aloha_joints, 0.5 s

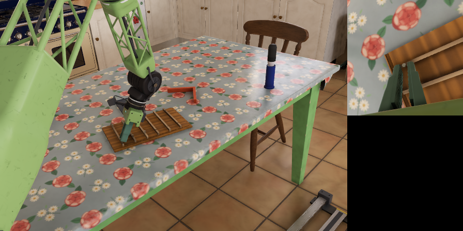R joints 12 49 111 30 44 -146, 741 -59 16, -23 41 -88, 94 33 -10, 12. Torso joints 609. Base. Camera -150 -360 633, 86 10 -50, 8 -99 -7
[0.211, 0.857, 1.934, 0.530, 0.762, -2.555, 0.12, 0.609, 0.000, 0.000, 0.000]

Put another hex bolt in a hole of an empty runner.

[0.202, 0.830, 1.933, 0.508, 0.765, -2.525, 0.12, 0.609, 0.000, 0.000, 0.000]
